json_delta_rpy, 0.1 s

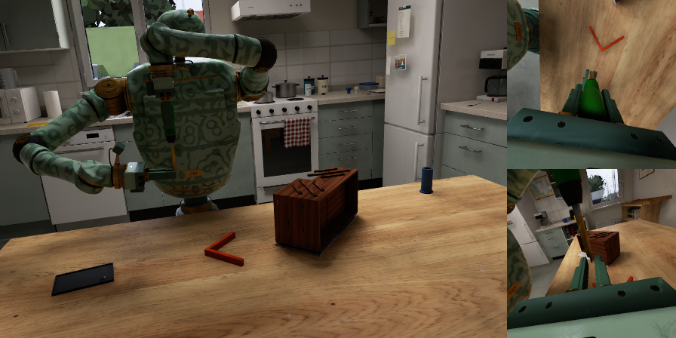R 431 -65 243, 0 100 -8, 100 0 0, 13. L 431 -55 383, 0 -1 -100, 100 0 0, 35. Base. Camera 1479 -29 538, -94 18 -28, 20 98 -7

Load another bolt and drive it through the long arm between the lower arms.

{"right": {"grip": 0.15}, "left": {"grip": 0.22}}
